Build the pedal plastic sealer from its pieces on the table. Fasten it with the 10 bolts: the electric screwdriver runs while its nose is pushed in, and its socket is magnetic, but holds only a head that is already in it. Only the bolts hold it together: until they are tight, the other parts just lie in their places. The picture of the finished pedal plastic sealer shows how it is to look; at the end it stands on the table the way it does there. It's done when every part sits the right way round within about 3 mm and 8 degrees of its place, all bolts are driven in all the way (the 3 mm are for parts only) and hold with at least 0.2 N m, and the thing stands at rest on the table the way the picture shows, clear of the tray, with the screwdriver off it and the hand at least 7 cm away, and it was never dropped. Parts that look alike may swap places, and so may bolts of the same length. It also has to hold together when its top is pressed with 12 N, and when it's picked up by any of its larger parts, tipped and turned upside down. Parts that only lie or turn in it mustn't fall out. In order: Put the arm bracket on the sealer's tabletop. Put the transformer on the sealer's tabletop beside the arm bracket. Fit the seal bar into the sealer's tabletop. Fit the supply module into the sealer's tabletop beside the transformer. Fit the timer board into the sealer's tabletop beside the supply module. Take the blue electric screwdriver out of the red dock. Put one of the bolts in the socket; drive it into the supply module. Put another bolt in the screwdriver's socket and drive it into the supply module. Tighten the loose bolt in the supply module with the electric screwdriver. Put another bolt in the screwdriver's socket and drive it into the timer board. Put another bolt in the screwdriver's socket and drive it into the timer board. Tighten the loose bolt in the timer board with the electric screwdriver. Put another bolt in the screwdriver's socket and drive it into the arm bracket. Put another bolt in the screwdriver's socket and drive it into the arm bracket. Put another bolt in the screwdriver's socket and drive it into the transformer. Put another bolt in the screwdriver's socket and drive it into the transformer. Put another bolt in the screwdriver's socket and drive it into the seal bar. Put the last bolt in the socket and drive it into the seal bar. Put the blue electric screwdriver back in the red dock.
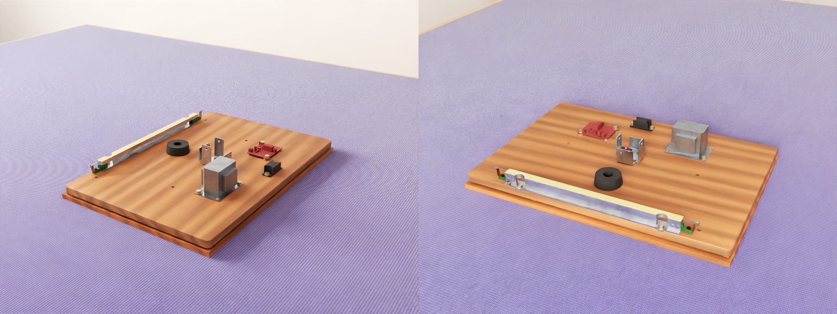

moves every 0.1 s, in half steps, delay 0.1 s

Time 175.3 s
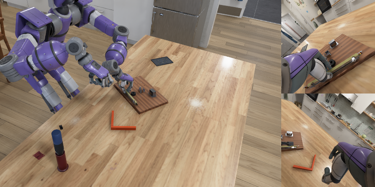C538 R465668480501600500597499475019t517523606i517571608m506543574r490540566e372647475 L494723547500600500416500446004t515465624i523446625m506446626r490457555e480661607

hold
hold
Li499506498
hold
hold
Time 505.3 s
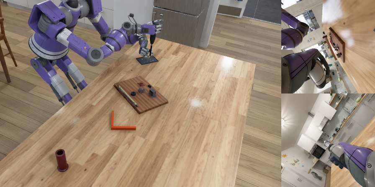C538 R541650635570497571571499430000t565595580i522548583m505544581r488543580e445679567 L533704623574519436565503576000t518461606i519449608m507455562r490457556e449706700

L500496500500488500500
hold
L499500503
L497500504499506498500
L498500501500512500500
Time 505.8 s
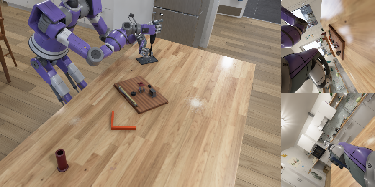C538 R541650635570497571571499430000t565595580i522548583m505544581r488543580e445679567 L533704623577519439562503578000t518461606i519449608m507455562r490457556e447707700

L500498500500516500500
L499500498500516500500
L499500498500516500500
L499498498500512500500
L502500499500508500500
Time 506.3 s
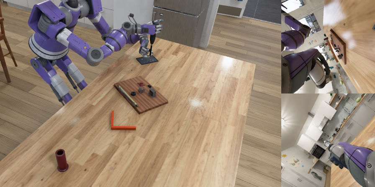C538 R541650635570497571571499430000t565595580i522548583m505544581r488543580e445679567 L533703623568519429572503570000t518461606i519449608m507455562r490457556e452705700

L502500499500502500500
L503500501500494500500
L501500502500488500500
L500500500500486500500
hold
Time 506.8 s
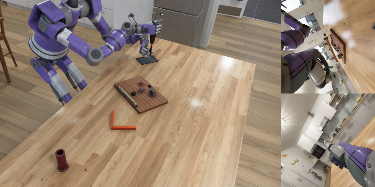C538 R541650635570497571571499430000t565595580i522548583m505544581r488543580e445679567 L533704623572519433568503573000t518461606i519449608m507455562r490457556e451705700

L497500499
hold
hold
Lt500494496
hold
hold
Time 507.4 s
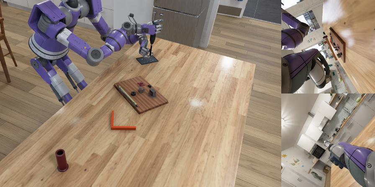C538 R541650635570497571571499430000t565595580i522548583m505544581r488543580e445679567 L533704623572519434567503574000t518461606i519449608m507455562r490457556e450706700

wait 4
L500500500500498500500
L500500500500492500500
L500500500500486500500
L500498500500488500500
L500498500500492500500
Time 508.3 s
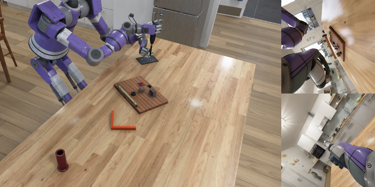C538 R541650635570497571571499430000t565595580i522548583m505544581r488543580e445679567 L533704623577519439562503578000t518461606i519449608m507455562r490457556e447707700

L498500501500500500500
L496500502500506500500
L498500501500512500500
L500500500500514500500
L500500500500516500500
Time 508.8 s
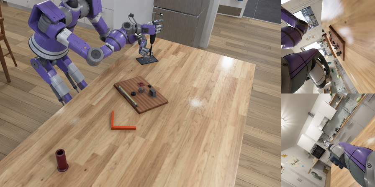C538 R541650635570497571571499430000t565595580i522548583m505544581r488543580e445679567 L533703623574519436565503576000t518461606i519449608m507455562r490457556e449706700

L500498500500516500500
L499498498500514500500
hold
L502500499
Rm500500495r500499497 L503500501500494500500
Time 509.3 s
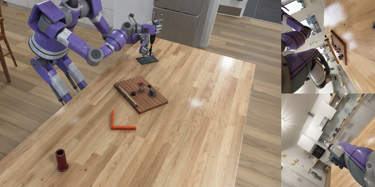C538 R541650635570497571571499430000t565595580i522548583m505544581r489543580e445679567 L533703622567519428572503569000t518461606i519449608m507455562r490457556e453704699

L501500502500488500500
L498500501500486500500
L498500501
hold
hold
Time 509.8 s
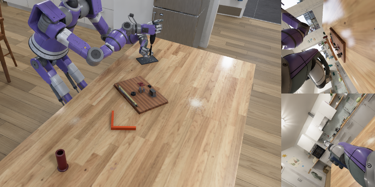C538 R541650635570497571571499430000t565595580i522548583m505544581r489543580e445679567 L533704623572519434567503574000t518461606i519449608m507455562r490457556e450706700

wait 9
L500502500
hold
L498502501
hold
hold
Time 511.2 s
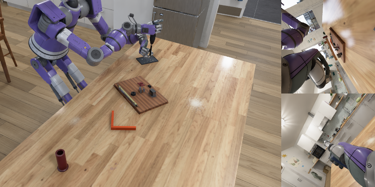C538 R541650635570497571571499430000t565595580i522548583m505544581r489543580e445679567 L533704623572519434567503574000t518461606i519449608m507455562r490457556e450706700

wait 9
L500500500500496500500
L501498497500490500500
L499496498500486500500e487502509
L498496501500488500500
hold
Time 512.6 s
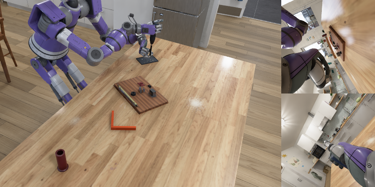C538 R541650635570497571571499430000t565595580i522548583m505544581r489543580e445679567 L533703623577519439562503579000t518461606i519449608m507455562r490457556e447706701

Ri500499495 L499498503500502500500
L499500503500508500500
L498500501500512500500
L500500500500516500500
L499500498500518500500
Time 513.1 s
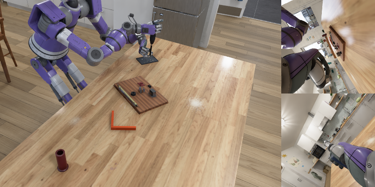C538 R541650635570497571571499430000t565595580i521547583m505544581r489542580e445679567 L533703623574519435565503576000t518461606i519449608m507455562r490457556e450705701

L501498497500516500500
L501498497500510500500
L502498499500506500500
L502500499500500500500
L502500499500494500500
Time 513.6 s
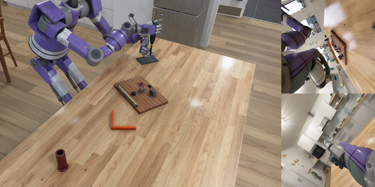C538 R541650635570497571571499430000t565595580i521547583m505544581r489542580e445679567 L533703623567519428573503569000t518461606i519449608m507455562r490457556e453704700

L500500500500486500500
L500498500500486500500
L498498501500492500500
L498500501
hold
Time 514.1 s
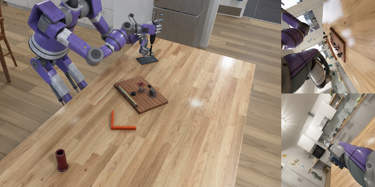C538 R541650635570497571571499430000t565595580i521547583m505544581r489542580e445679567 L533703623573519434567503574000t518461606i519449608m507455562r490457556e450705701

R500500500500500500500
hold
hold
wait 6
L502502499
L502504499
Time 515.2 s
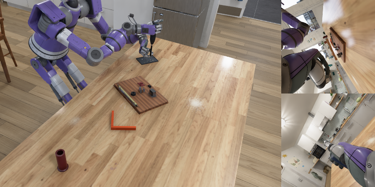C538 R541650635570497571571499430000t565595580i521547583m505544581r489542580e445680567 L533703623573519434567503574000t518461606i519449608m507455562r490457556e450705701

L502504499
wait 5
Lt500494496
hold
hold
hold
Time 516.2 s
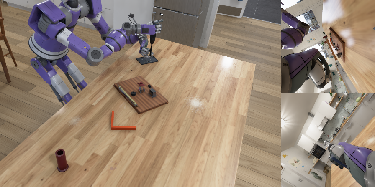C538 R541650635570497571571499430000t565595580i521547583m505544581r489542580e445680567 L533704623573519434567503574000t518461606i519449608m507455562r490457556e450705701

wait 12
L498500501
hold
L496498502
L498494501
hold
hold
L500500500
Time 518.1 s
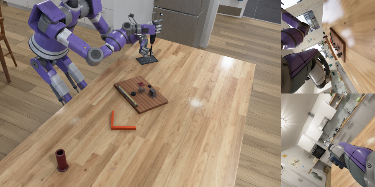C538 R541650635570497571571499430000t565595580i521547583m505544581r489542580e445680567 L533703623573519434567503574000t518461606i519449608m507455562r490457556e450705701

L499502503
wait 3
L500498500
L500496500
hold
L499500498
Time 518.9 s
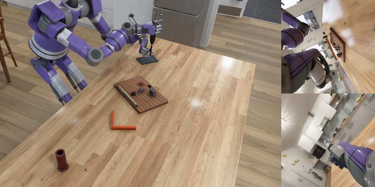C538 R541650635570497571571499430000t565595580i521547583m505544581r489542580e445680567 L533703623573519434567503574000t518461606i519449608m507455562r490457556e450705701

L501502497
hold
L499502498
L499500498
L499498498
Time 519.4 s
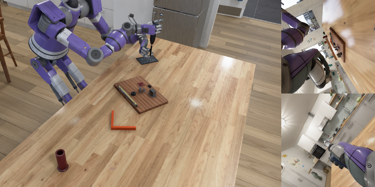C538 R541650635570497571571499430000t565595580i521547583m505544581r489542580e445680567 L533704623573519434567503574000t518461606i519449608m507455562r490457556e450705701

L500496500
hold
hold
L501502502
hold
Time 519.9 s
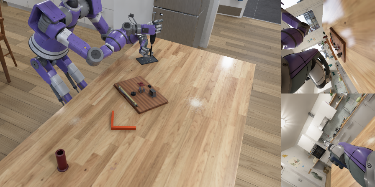C538 R541650635570497571571499430000t565595580i521547583m505544581r489542580e445680567 L533703623573519434567503574000t518461606i519449608m507455562r490457556e450705701

hold
hold
L500498500
hold
L500498500
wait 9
Lt499494496
L500502500
L500504500
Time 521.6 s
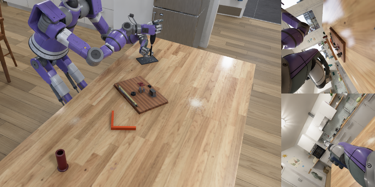C538 R541650635570497571571499430000t565595580i521547583m505544581r489542580e445680567 L533703623573519434567503574000t517461606i519449608m507455562r490457556e450705701

hold
hold
Lt501494497
hold
hold
hold
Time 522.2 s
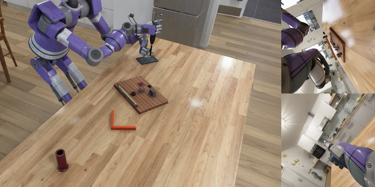C538 R541650635570497571571499430000t565595580i521547583m505544581r489542580e445680567 L533704623573519434567503574000t516461606i519449608m507455562r490457556e450705701

hold
hold
hold
hold
Lt502494497
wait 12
L498500496500494500500
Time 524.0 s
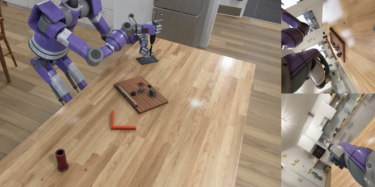C538 R541650635570497571571499430000t565595580i521547583m505544581r489542580e445680567 L533704623573519434567503574000t517461606i519449608m507455562r490457556e450705701

L497500495500486500500
L495500496500488500500
Rr500499497 L499498498
hold
R500498500 L503500501
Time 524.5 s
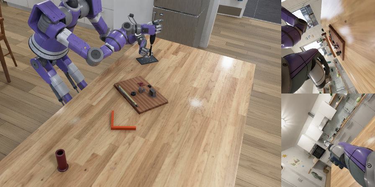C538 R541650635570497571571499430000t565595580i521547583m505544581r489542579e445680567 L533704622577519439562503579000t517461606i519449608m507455562r490457556e448706701

L501500502
hold
L499498503
hold
L497500504
L496500502
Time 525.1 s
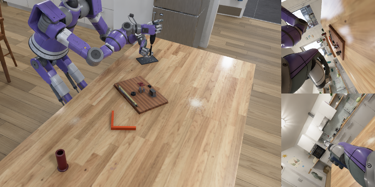C538 R541650635570497571571499430000t565595580i521547583m505544581r489542579e445680567 L533703623577519439562503579000t517461606i519449608m507455562r490457556e448706701

Lt502494497
L497498499
hold
L496498497
Rm501500495 L498498496
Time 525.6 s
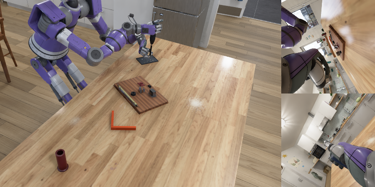C538 R541650635570497571571499430000t565595580i521547583m505544581r489542579e445680567 L533703623577519439562503579000t517461606i519449608m507455562r490457556e447706701

L500498496
hold
hold
L502500499
hold
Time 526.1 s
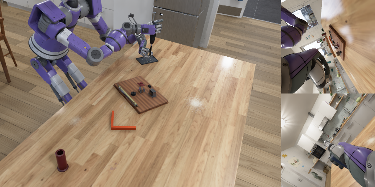C538 R541650635570497571571499430000t566595580i521547583m505544581r489542579e445679567 L533703622577519439562503579000t518461606i519449608m507455562r490457556e448706701

L503500501
hold
L504498503
Rm500500495
L499500503
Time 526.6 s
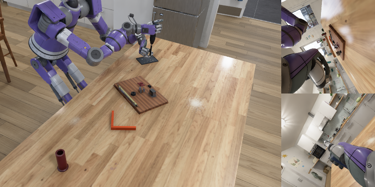C538 R541650635570497571571499430000t566595580i521547583m505544581r489542579e445680567 L534703623577519439562503579000t518461606i519449608m507455562r490457556e448706701

L497500504
L496500502
L497500499
hold
hold
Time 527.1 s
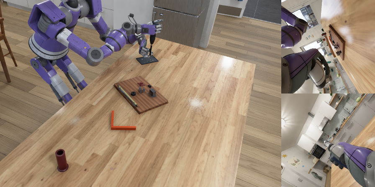C538 R541650635570497571571499430000t566595580i521547583m505544581r489542579e445680567 L533703623577519439562503579000t518461606i519449608m507455562r490457556e448706701

hold
hold
hold
hold
hold
hold
hold
hold
L499500498
L499502498
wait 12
L500498500500494500500
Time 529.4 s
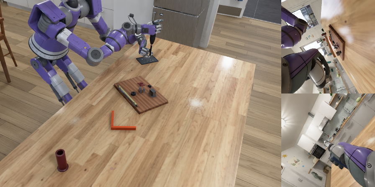C538 R541650635570497571571499430000t566595580i521547583m505544581r489542579e445680567 L533704623577519439562503579000t518461606i519449608m507455562r490457556e448706701

L500496500500488500500
L500496500500486500500
L500498500500490500500
hold
L499500503500502500500
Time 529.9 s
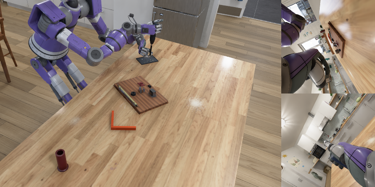C538 R541650635570497571571499430000t566595580i521547583m505544581r489542579e445680567 L533703623582519446555503583000t518461606i519449608m507455562r490457556e445707701

L499500503500510500500
L499498503500516500500
L500498500500518500500
L499498498500516500500
L499498498500514500500
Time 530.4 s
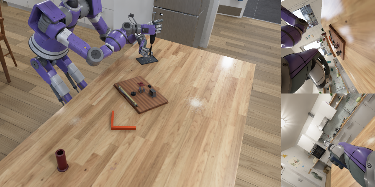C538 R541650635570497571571499430000t566595580i521547583m505544581r489542579e445679567 L533703623575519437564503577000t518461606i519449608m507455562r490457556e449706701

L500498500500510500500
hold
L502498499500496500500
L502500499500490500500
L500500500500486500500
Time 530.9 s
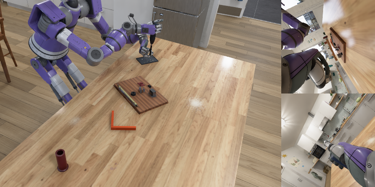C538 R541650635570497571571499430000t566595580i521547583m505544581r489542579e445679567 L533703623573519435566503575000t518461606i519449608m507455562r490457556e450705701

L498498501500488500500
hold
hold
hold
hold
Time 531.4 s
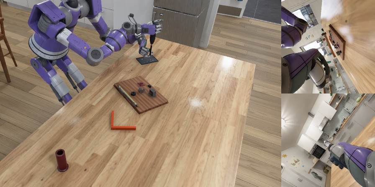C538 R541650635570497571571499430000t566595580i521547583m505544581r489542579e445679567 L533703623577519439561502579000t518461606i519449608m507455562r490457556e448706701

hold
hold
hold
hold
hold
hold
hold
L500502500
L500504500
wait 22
L498500501500502500500
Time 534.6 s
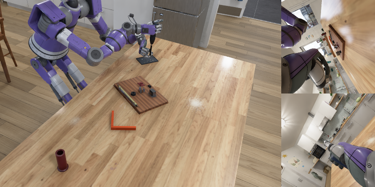C538 R541650635570497571571499430000t566595580i521547583m505544581r489542579e445680567 L533703623577519439561503579000t518461606i519449608m507455562r490457556e448706701

L499500503500514500500
L503500505500528500500
L505498504500524500500
L501496502
hold
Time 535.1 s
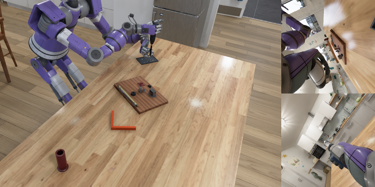C538 R541650635570497571571499430000t566595580i521547583m505544581r489542579e445680567 L533703623568519429572503569000t518461606i519449608m507455562r490457556e453704701

hold
L501502502
L503504501
hold
L500500500
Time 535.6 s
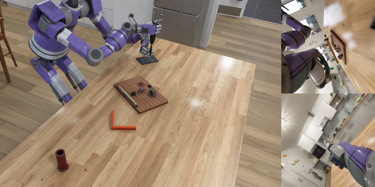C538 R541650635570497571571499430000t566595580i521547583m505544581r489542579e445680567 L533703623568519429572503570000t518461606i519449608m507455562r490457556e453704700

hold
L500498500
L500498500
hold
L498500501
L496502502
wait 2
L499498498
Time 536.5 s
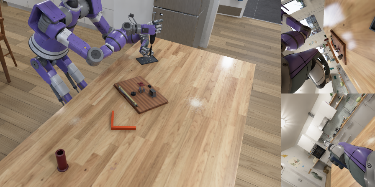C538 R541650635570497571571499430000t566595580i521547583m505544581r489542579e445680567 L533704624568519429572503570000t518461606i519449608m507455562r490457556e453704701

L499496498
hold
hold
L500500500
L501502497
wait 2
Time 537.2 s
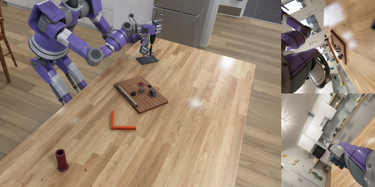C538 R541650635570497571571499430000t566595580i521547583m505544581r489542579e445680567 L533703623568519429572503569000t518461606i519449608m507455562r490457556e453704700

L500498500
L500496500
hold
hold
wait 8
Lt502494497
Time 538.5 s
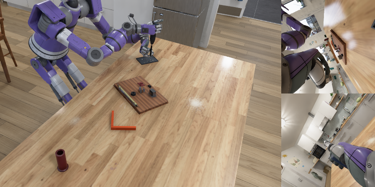C538 R541650635570497571571499430000t566595580i521547583m505544581r489542579e445679567 L533703623568519429572503569000t518461606i519449608m507455562r490457556e453704700

hold
L501502502
L501504502
Lt501494497
hold
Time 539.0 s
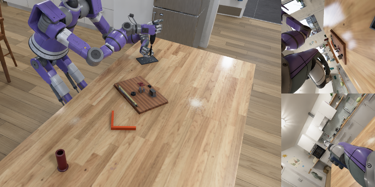C538 R541650635570497571571499430000t566595580i521547583m505544581r489542579e445680567 L533704623568519429572503570000t518461606i519449608m507455562r490457556e453704700

hold
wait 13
Lt500494497
hold
hold
hold
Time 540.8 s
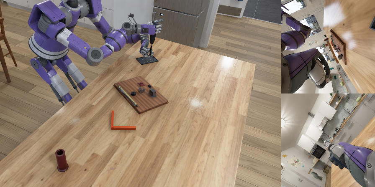C538 R541650635570497571571499430000t566595580i521547583m505544581r489542579e445680567 L533704623568519429572503570000t518461606i519449608m507455562r490457556e453704700

hold
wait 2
L499500498500494500500
L495500498500486500500
L494500496500488500500e480504510
L495498496
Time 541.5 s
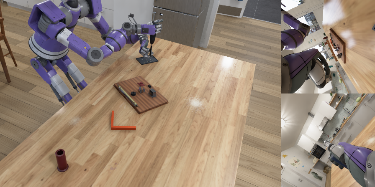C538 R541650635570497571571499430000t566595580i521547583m505544581r489542579e445680567 L533704623572519434567503574000t518461606i519449608m507455562r490457556e450705701

hold
L501498497
L502498499
L503498501
hold
